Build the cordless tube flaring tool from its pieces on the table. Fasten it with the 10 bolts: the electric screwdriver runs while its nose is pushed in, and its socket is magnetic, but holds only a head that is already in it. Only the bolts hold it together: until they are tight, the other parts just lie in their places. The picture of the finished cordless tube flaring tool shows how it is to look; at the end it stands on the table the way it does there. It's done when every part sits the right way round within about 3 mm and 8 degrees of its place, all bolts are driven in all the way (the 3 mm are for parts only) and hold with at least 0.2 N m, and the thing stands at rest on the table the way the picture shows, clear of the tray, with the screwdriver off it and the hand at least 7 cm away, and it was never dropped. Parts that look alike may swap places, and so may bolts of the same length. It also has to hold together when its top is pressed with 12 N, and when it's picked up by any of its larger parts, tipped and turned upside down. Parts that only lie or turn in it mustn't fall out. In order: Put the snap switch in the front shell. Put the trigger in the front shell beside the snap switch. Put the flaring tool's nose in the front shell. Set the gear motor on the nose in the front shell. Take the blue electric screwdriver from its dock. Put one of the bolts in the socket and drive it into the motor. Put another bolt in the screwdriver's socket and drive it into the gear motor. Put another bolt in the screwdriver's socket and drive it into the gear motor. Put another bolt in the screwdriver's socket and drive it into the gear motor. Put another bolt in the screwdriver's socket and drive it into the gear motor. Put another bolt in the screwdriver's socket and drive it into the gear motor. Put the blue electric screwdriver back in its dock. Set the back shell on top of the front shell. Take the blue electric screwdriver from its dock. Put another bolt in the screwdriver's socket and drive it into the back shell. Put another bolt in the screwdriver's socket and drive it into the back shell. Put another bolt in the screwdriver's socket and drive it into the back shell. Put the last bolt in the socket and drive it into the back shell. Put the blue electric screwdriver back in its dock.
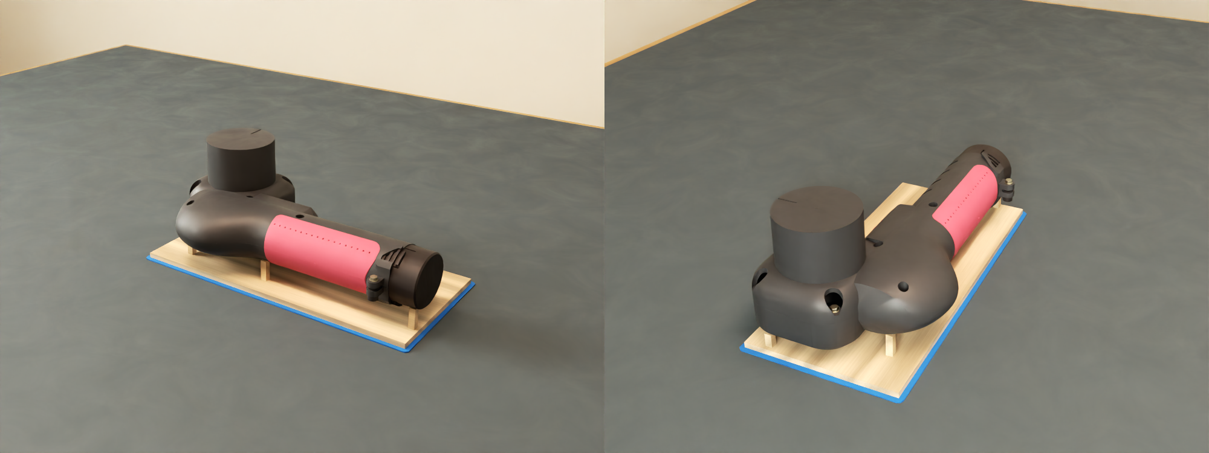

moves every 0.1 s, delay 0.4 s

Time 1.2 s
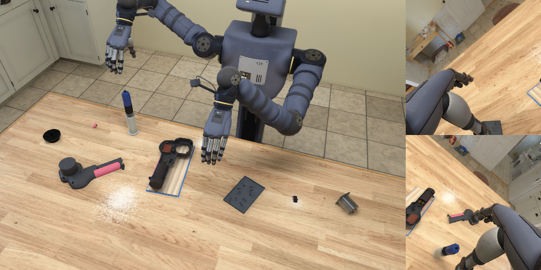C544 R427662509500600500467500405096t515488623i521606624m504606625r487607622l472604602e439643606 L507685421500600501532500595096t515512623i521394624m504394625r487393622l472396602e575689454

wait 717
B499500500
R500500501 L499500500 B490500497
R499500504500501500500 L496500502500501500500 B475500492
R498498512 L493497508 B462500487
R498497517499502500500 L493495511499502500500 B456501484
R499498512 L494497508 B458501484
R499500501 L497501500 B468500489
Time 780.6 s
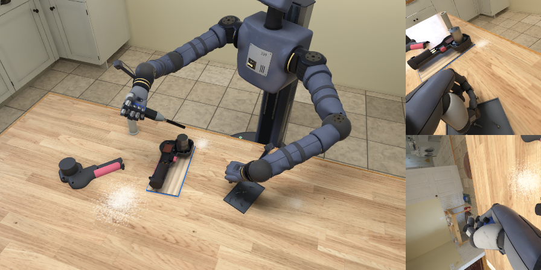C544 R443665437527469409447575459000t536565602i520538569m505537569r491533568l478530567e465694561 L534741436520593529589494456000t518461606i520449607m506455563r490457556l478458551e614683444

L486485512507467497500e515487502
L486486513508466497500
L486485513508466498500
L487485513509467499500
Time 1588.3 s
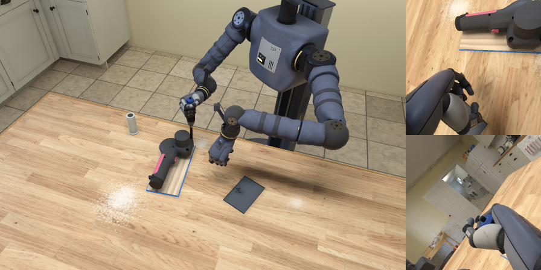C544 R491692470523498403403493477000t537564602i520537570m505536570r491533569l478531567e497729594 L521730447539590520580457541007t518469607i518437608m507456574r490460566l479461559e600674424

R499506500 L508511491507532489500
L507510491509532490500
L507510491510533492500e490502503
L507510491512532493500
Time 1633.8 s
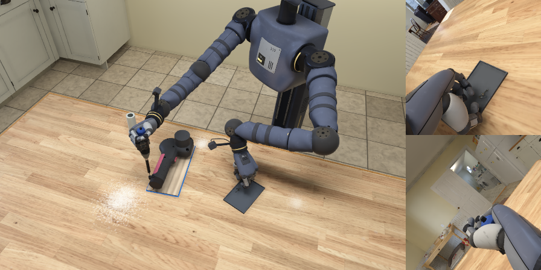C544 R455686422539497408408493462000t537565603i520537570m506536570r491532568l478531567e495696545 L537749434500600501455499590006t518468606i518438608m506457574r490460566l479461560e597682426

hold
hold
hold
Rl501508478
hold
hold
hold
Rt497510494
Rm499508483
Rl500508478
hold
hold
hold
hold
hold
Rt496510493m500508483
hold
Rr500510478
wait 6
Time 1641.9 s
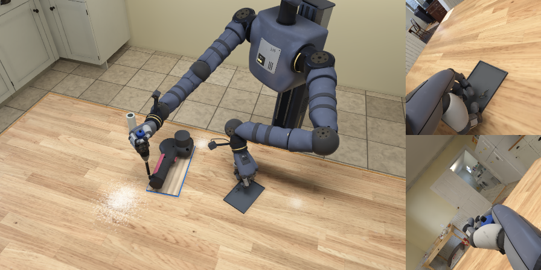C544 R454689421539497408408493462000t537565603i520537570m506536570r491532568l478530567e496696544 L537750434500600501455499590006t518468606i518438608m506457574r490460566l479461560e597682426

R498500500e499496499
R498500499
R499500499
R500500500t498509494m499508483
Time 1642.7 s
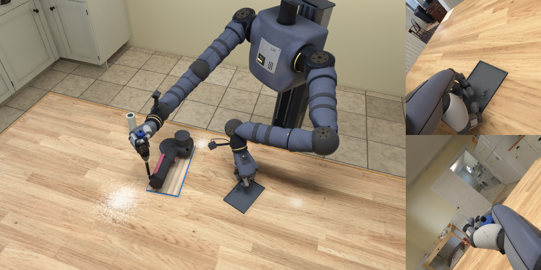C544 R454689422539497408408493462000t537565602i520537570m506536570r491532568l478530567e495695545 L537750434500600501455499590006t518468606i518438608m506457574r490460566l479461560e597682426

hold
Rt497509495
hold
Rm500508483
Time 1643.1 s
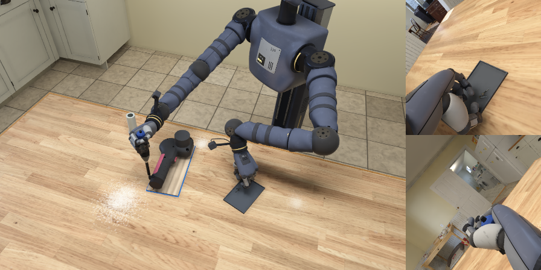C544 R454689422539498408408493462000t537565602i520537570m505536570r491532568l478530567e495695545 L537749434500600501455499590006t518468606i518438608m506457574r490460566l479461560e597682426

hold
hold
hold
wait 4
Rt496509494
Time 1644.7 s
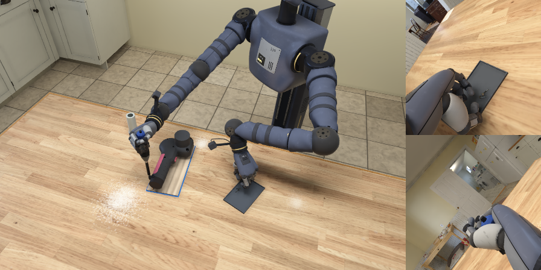C544 R454689422538497408408493462000t537565602i520537570m505536570r491532568l478530567e495695545 L537749434500600501455499590006t518468606i518438608m506457574r490460566l479461560e597682426

hold
hold
Rm501508483
hold
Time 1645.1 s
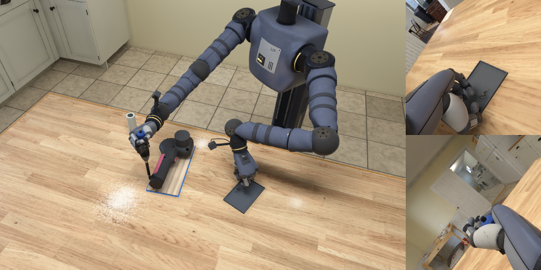C544 R454689422539498408408493462000t537565602i520537570m505536570r491532568l478530567e495695545 L537749434500600501455499590006t518468606i518438608m506457574r490460566l479461560e597682426

hold
Rt497509495
hold
R501502500l501508478e499499500
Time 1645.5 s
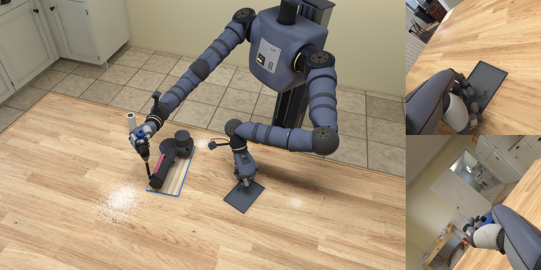C544 R454689422539498408408493462000t537565602i520537570m506536570r491532568l478530567e495695545 L537749434500600501455499590006t518468606i518438608m506457574r490460566l479461560e597682426

R501505501m500508483
R500506501
R500505501e502499499
R500507500
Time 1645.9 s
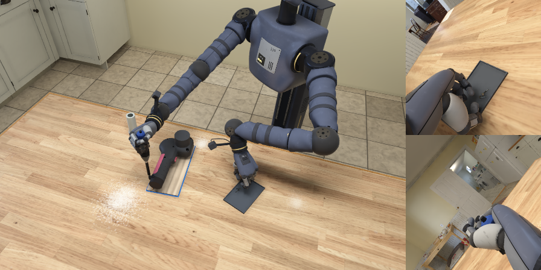C544 R454690422539498408408493462000t537565602i520537570m506536570r491532568l478530567e495695545 L537750434500600501455499590006t518468606i518438608m506457574r490460566l479461560e597682426

R500508500l500508478
R499508500
Rm499508483
hold
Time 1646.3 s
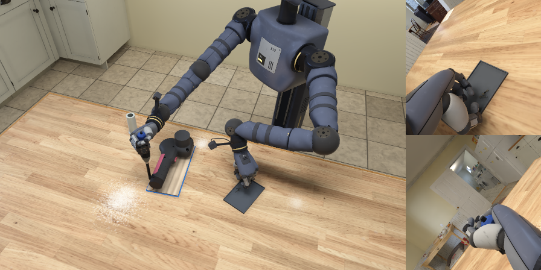C544 R455691422539498408408492462000t537565602i520537570m506536570r491532568l478530567e496695545 L537749434499600501455499590006t518468606i518438608m506457574r490460566l479461560e597681426

hold
hold
hold
hold
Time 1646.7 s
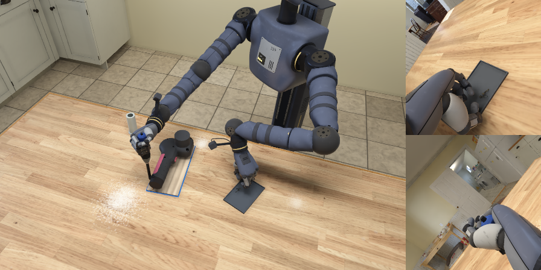C544 R455692421539498408408492461000t537565602i520537570m505536570r491532568l478530567e496695544 L538749434500600501455499590006t518468606i518438608m506457574r490460566l479461560e597681426

R499506502
Rt498509494
hold
Rr498510478
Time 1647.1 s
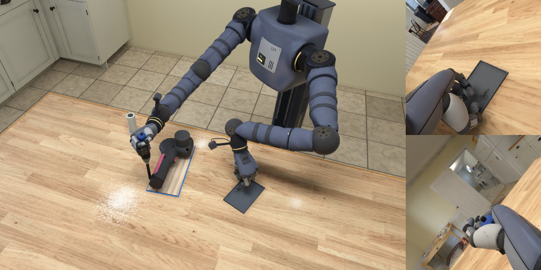C544 R455692421539498408408492462000t537565602i520537570m505536570r491532568l478530567e496695544 L538749434500600501455499590006t518468606i518438608m506457574r490460566l479461560e597681426

R499506501
hold
hold
Rm500509483
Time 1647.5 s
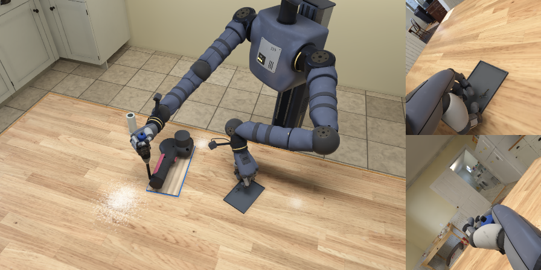C544 R455692422539498408408492462000t538565602i520537570m505536570r491532568l478530567e496695544 L538749434500600501455499590006t518468606i518438608m506457574r490460566l479461560e597681426

hold
Rr499510478
Rt497509495
R498506501
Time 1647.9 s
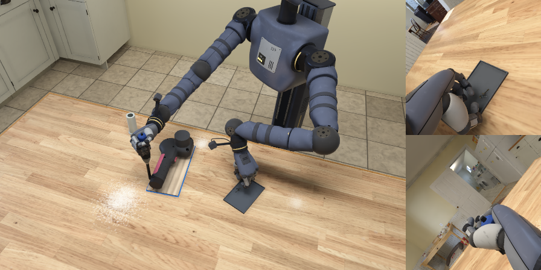C544 R455692422539498408408492461000t538565602i520537570m505536570r490532568l478530567e496695544 L538749434500600501455499590006t518468606i518438608m506457574r490460566l479461560e597681426

hold
R498506502t496509494
hold
hold
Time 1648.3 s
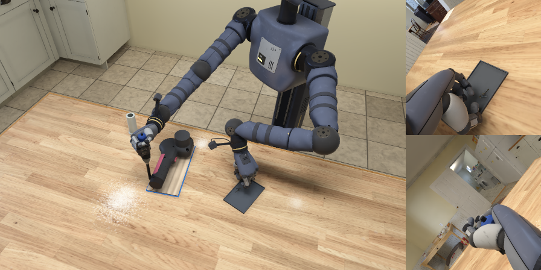C544 R455692422539498408408492461000t538565602i520537570m505536570r491532568l478530567e496695544 L538749434500600501455499590006t518468606i518438608m506457574r490460566l479461560e597681426

hold
hold
R499506502
hold
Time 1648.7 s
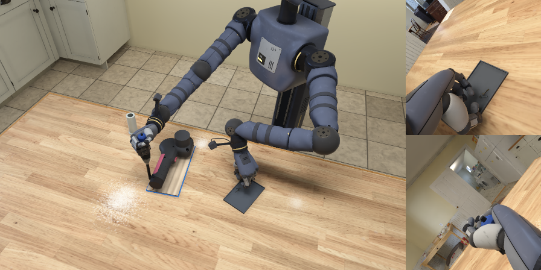C544 R455693422539498408408492461000t537565602i520537570m505536570r491532568l478530567e496695544 L538749434500600501455499590006t518468606i518438608m506457574r490460566l479461560e597681426

hold
hold
hold
hold
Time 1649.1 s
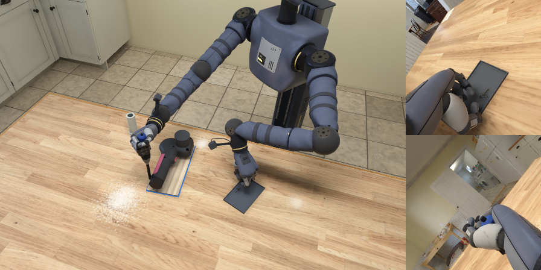C544 R455693422539498408408492461000t537565602i520537570m505536570r491532568l478530567e496696544 L538749434500600501455499590006t518468606i518438608m506457574r490460566l479461560e597681426

R498506501
hold
hold
R498506501
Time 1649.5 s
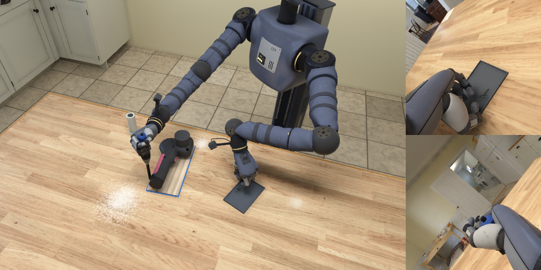C544 R455693422539498408408492461000t537565602i520537570m505536570r491532568l478530567e496696544 L538749434500600501455499590006t518468606i518438608m506457574r490460566l479461560e597681426

hold
R498506500
hold
Rr499510478
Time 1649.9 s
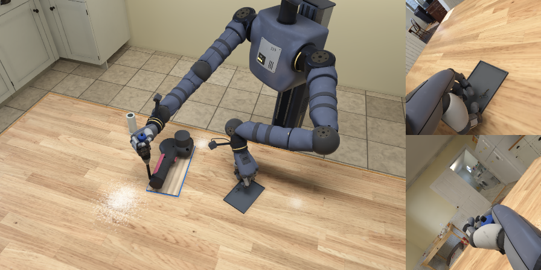C544 R455693422539498408408492461000t537565602i520537570m505536570r491532568l478530567e497695544 L538749434500600501455499590006t518468606i518438608m506457574r490460566l479461560e597681426

hold
hold
hold
R499505502
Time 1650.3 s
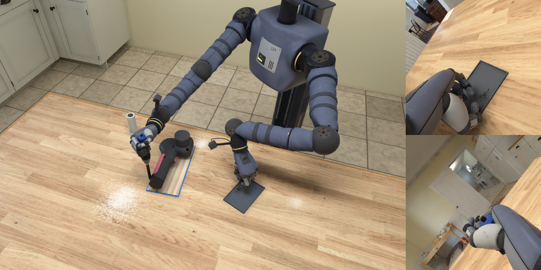C544 R455693421539499408408493462000t537565602i520537570m505536570r491532568l478530567e497695543 L538749434500600501455499590006t518468606i518438608m506457574r490460566l479461560e597681426

R499506502
hold
hold
hold
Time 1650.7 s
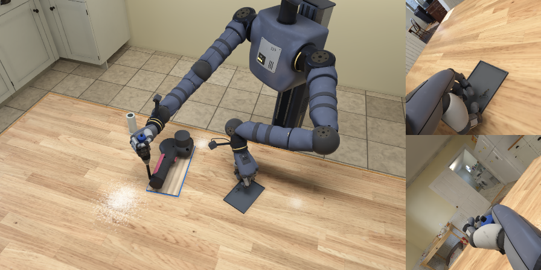C544 R455693421539499408408493462000t537565602i520537570m505536570r491532568l478530567e497695543 L538749434500600501455499590006t518468606i518438608m506457574r490460566l479461560e597681426

R499506502
hold
hold
hold
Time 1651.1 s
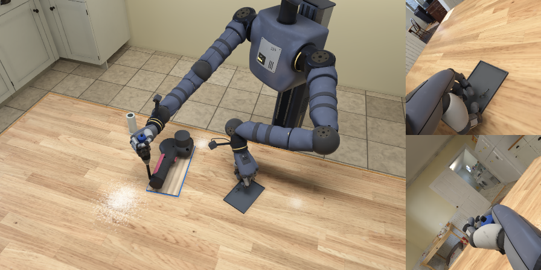C544 R455693421539499408408493461000t537565602i520537570m505536570r491532568l478530567e497695543 L538749434500600501455499590006t518468606i518438608m506457574r490460566l479461560e597681426

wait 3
R499506502
Ri500507485
R498506502
hold
Re500503501
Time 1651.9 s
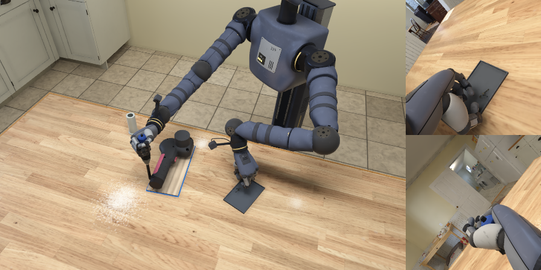C544 R455693421539499408408492461000t537565602i520537570m505536570r491532568l478530567e497695543 L538749434500600501455499590006t518468606i518438608m506457574r490460566l479461560e597681426

hold
hold
hold
Ri501507485
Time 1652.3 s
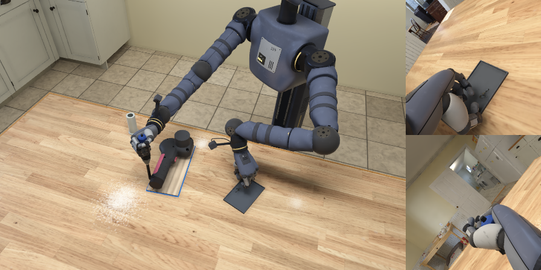C544 R455693421539499408408492461000t537565602i519537570m505536570r491532568l478530567e497695544 L538749434500600501455499590006t518468606i518438608m506457574r490460566l479461560e597682426

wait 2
Rt497509495
R498502501
R498496501
R498490502
R500484502
R501479502l500508478
R502485502
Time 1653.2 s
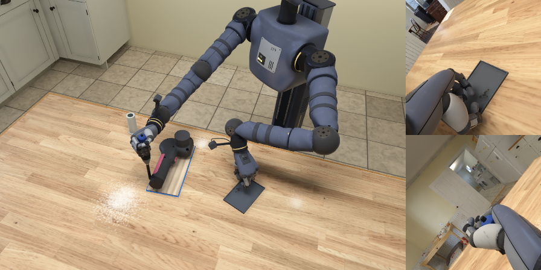C544 R455693421539499408408493462000t537565602i520537570m505536570r491532568l478530567e496695544 L538749434500600501455499590006t518468606i518438608m506457574r490460566l479461560e597682426

R501491501
hold
hold
Ri502506485
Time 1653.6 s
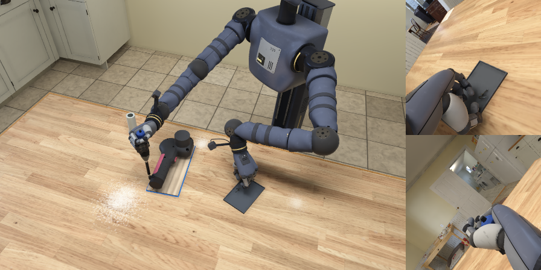C544 R454687422538497408408493462000t537565602i520537570m505536570r491532568l478530567e493693547 L537749434500600501455499590006t518468606i518438608m506457574r490460566l479461560e597681426

R501499500
hold
hold
hold
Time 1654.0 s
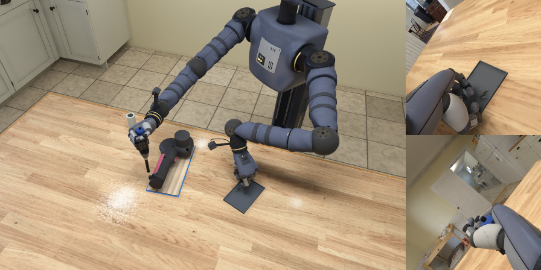C544 R454686422538498408408492462000t537565602i520537570m505536570r491532568l478530567e492693547 L537749434500600501455499590006t518468606i518438608m506457574r490460566l479461560e597682426

hold
Ri501507485
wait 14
Ri500507485
hold
hold
hold
hold
Rl501509478
Ri501507485
hold
hold
hold
hold
hold
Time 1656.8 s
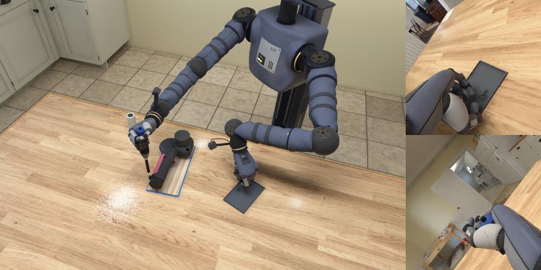C544 R454686422539498408408492462000t537565602i520537570m505536570r491532568l478530567e492693547 L537749434500600501455499590006t518468606i518438608m506457574r490460566l479461560e597682426

Rl500508478
Ri502506485
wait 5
L501502498499500500500
Ri501507485m501509483 L503506494499500499500
L503510493499500499500
L503511494
L502510497
L502508498
Rm500508483 L503505498
L505501496
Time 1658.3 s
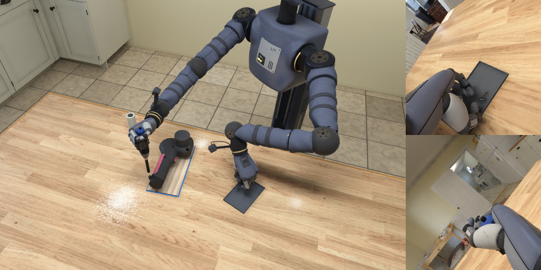C544 R454686422539498408408492462000t537565602i520537570m506536570r491532568l478530567e492693547 L538752432501600500455500590006t518468606i518438608m506457574r490460566l479461560e597682426

L506500495
Rt498509494 L506499495
L506499496
L506499496
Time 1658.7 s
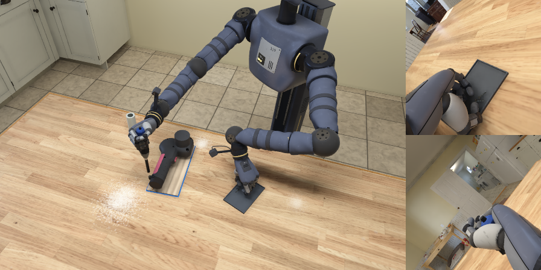C544 R454686422539498408408492462000t537565602i520537570m506536570r491532568l478530567e492693547 L539756431501600500455501590006t518468606i518438608m506457574r490460566l479461560e598684426

L506497496
Rm499509483 L504491497
Rt497509494i500507485 L502486499
L501487500
